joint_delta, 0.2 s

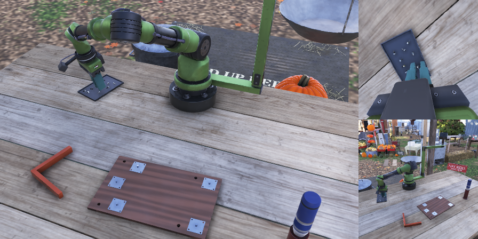R joints 14 59 -76 116 31 78 71, 89 -329 799, -18 10 -98, 49 87 0, 13. Camera 966 331 1502, -72 -29 -64, -36 93 -1

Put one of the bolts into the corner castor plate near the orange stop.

R508512510500518489502500
